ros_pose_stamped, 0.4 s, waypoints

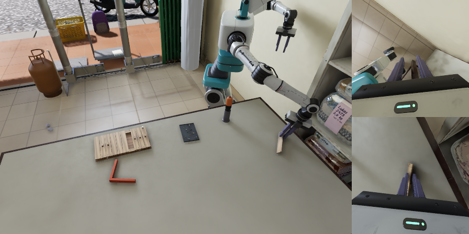R 393 -559 787, -27 6 -96, 95 -16 -28, 14. L 400 170 991, 0 0 -100, 95 -31 0, 43. Base. Camera -3 -1601 1761, -18 73 -66, 97 22 -2
right_pose: {position: {x: 0.3931, y: -0.5593, z: 0.7871}, orientation: {x: -0.758, y: -0.637, z: 0.085, w: 0.110}}
right_gripper: {position: 0.0136}
left_pose: {position: {x: 0.3998, y: 0.1699, z: 0.9912}, orientation: {x: 0.808, y: 0.589, z: 0.002, w: 0.001}}
left_gripper: {position: 0.0432}
base: {forward: 0.0000, left: 0.0000, turn_left: 0.000}

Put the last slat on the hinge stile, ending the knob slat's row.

right_pose: {position: {x: 0.3919, y: -0.5601, z: 0.7852}, orientation: {x: -0.755, y: -0.640, z: 0.086, w: 0.110}}
right_gripper: {position: 0.0000}
left_pose: {position: {x: 0.3999, y: 0.1698, z: 0.9908}, orientation: {x: 0.808, y: 0.589, z: 0.002, w: 0.001}}
base: {forward: 0.0000, left: 0.0001, turn_left: 0.000}
